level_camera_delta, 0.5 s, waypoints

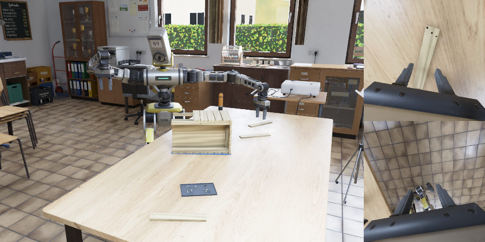R -490 371 1956, 0 100 1, -93 0 36, 57. L 551 604 2078, -1 100 0, -51 0 86, 55. Base. Camera 662, 0 29 96, 100 0 0

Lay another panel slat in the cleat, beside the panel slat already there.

R501501499 L526542514500501500500 B500500500
